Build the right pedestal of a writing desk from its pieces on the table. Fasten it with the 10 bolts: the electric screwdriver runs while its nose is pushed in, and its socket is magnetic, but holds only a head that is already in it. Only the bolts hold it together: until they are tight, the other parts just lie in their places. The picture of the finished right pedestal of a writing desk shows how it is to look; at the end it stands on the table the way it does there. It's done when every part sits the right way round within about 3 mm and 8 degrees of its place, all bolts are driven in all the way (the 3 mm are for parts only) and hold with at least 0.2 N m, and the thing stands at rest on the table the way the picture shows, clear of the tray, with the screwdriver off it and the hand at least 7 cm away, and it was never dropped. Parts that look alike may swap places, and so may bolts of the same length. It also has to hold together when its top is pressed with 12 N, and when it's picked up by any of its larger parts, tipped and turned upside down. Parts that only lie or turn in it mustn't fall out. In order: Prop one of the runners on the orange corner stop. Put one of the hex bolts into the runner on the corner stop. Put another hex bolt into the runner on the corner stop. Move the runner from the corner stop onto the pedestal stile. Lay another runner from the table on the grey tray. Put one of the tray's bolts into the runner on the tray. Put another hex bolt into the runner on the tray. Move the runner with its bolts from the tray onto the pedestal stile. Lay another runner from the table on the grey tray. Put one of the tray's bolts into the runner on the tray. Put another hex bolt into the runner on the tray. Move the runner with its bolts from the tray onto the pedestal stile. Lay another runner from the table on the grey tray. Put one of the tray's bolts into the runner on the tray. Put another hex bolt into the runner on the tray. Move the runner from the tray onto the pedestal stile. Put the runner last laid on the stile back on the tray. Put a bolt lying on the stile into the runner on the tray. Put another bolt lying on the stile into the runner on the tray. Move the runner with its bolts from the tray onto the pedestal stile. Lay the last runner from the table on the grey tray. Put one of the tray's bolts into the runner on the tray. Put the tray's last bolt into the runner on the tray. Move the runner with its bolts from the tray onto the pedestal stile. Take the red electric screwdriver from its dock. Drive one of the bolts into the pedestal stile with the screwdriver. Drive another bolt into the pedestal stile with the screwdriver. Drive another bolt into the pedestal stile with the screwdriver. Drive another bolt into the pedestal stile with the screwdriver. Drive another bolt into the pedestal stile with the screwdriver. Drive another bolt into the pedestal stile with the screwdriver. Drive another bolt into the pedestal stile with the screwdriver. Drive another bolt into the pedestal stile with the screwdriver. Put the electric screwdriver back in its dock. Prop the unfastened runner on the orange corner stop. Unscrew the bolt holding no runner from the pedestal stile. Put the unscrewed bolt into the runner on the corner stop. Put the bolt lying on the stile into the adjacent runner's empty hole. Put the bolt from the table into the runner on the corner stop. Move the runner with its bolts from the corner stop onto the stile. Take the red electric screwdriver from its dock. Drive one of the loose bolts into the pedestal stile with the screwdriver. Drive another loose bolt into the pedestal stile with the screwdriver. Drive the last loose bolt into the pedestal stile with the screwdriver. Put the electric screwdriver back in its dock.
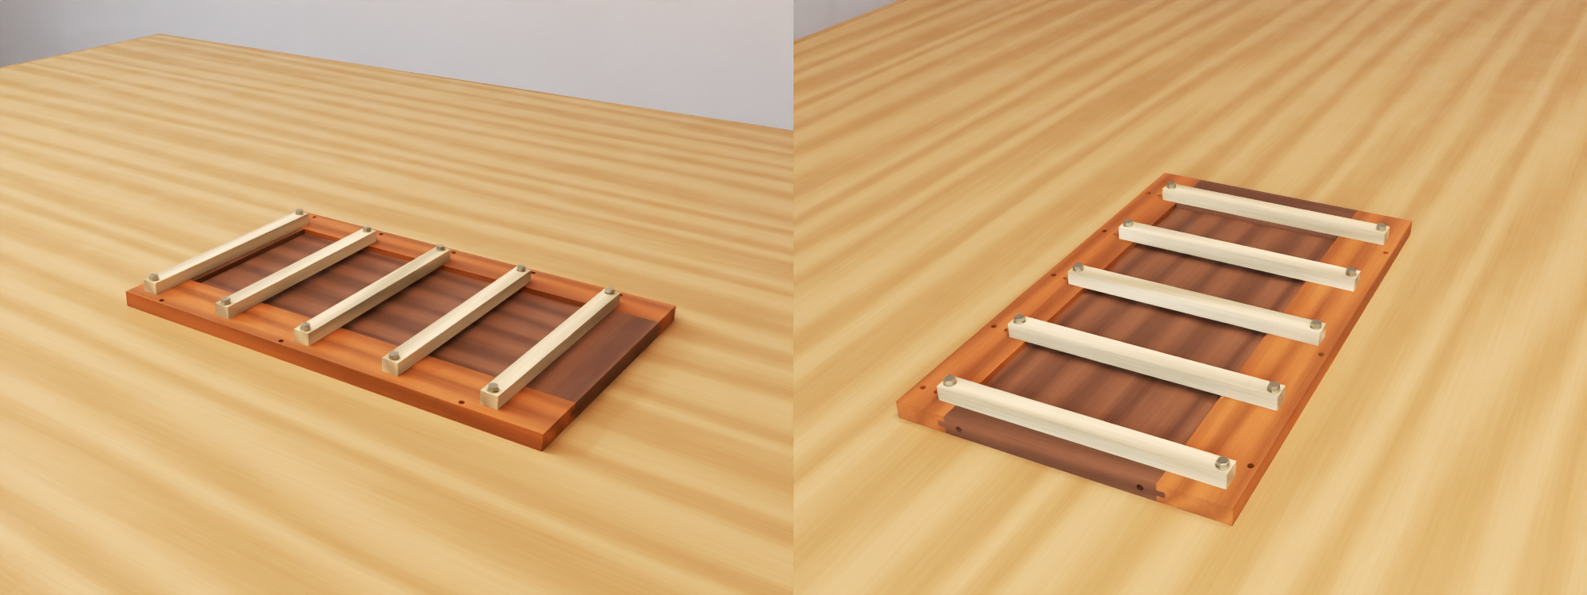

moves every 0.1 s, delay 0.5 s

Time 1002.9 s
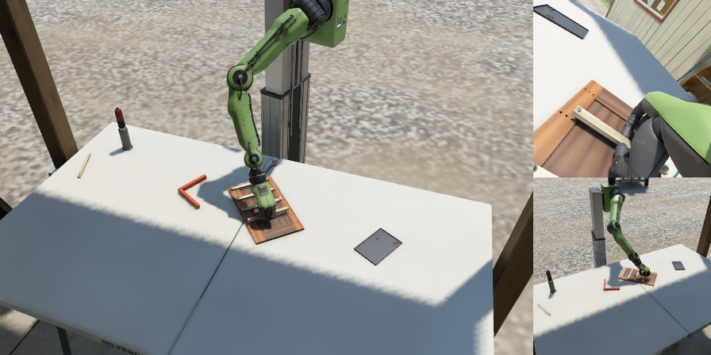C540 R503791541500600494535495406001t518535606i519556608m507545564r490542558e479688610

hold
hold
hold
R500501502
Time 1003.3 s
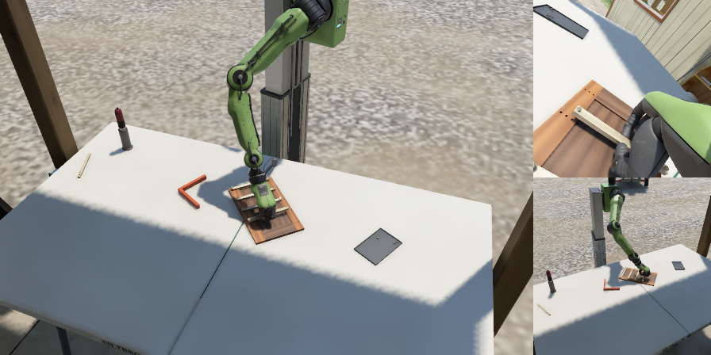C540 R503791541500600494535495406001t518535606i519556608m507545564r490542558e479688610

R500503503500501501500
R500504502
R500504501
R500504500499500500500
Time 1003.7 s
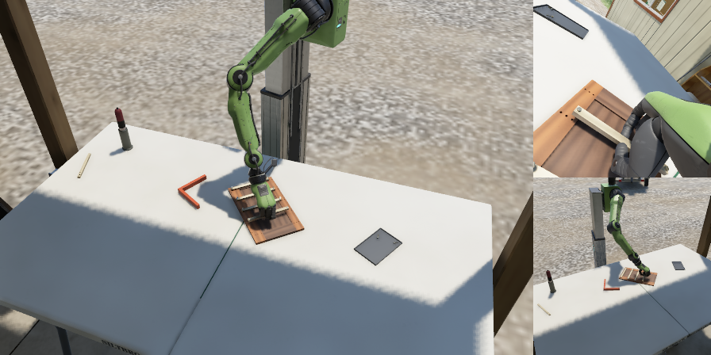C540 R503791541500600494535495406001t518535606i519556608m507545564r490542558e479688610

R500504500
hold
Ri500497499
hold
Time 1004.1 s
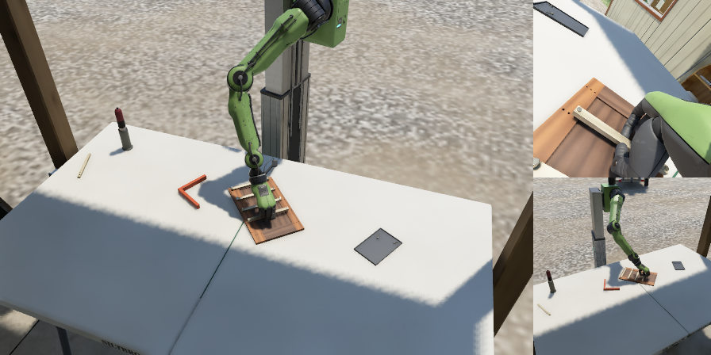C540 R503793542499600494534495406001t518535606i519556608m507545564r490542558e479689610

R500500500
Rt500503499i501497498
Ri501497499
hold
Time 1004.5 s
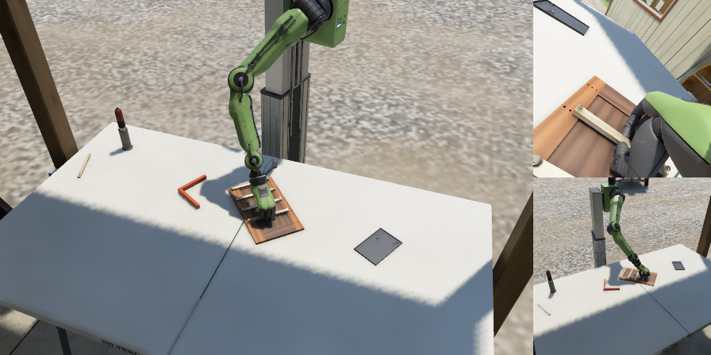C540 R503794542499600493534494406000t518536605i519555607m507545564r490542558e480690611

hold
Rt500503499i500497499
hold
hold
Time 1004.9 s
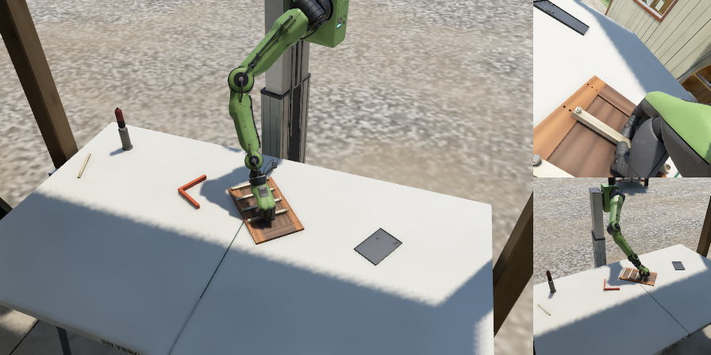C540 R503794542499600493534494406000t518537605i519553607m507545564r490542558e480691611

hold
Rt500504499
hold
Ri501496498
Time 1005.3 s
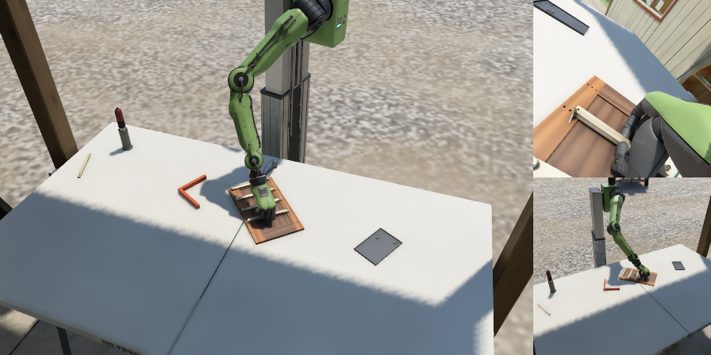C540 R503794542499600493534494406000t518537606i519553608m507545564r490542558e480691611

hold
hold
hold
hold
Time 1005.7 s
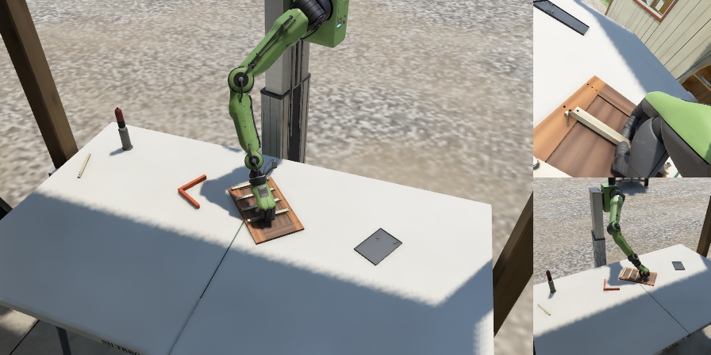C540 R503794542499600493534494406000t517538606i519553608m507545564r490542558e480691611

hold
hold
hold
hold
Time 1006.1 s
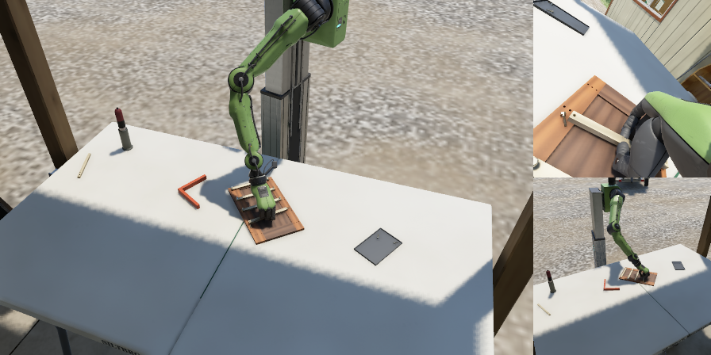C540 R503794542499600493534494406000t517538606i520553608m507545564r490542558e480691611

hold
hold
R500499499500499498500t501504498
hold
R500500500500500499500
R501500500
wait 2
